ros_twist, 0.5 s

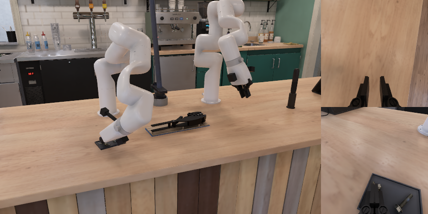R 469 -397 798, -67 -46 -59, -57 82 0, 0. L 453 288 929, 17 35 -92, 94 21 26, 20. Camera 1464 -474 1268, -90 29 -32, 31 95 -1

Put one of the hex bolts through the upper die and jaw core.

right_twist: {linear: {x: -0.001, y: 0.000, z: 0.002}, angular: {x: 0.00, y: 0.00, z: 0.02}}
right_gripper: {position: 0.014}
left_twist: {linear: {x: 0.000, y: 0.000, z: 0.000}, angular: {x: 0.00, y: 0.00, z: 0.00}}
left_gripper: {position: 0.020}
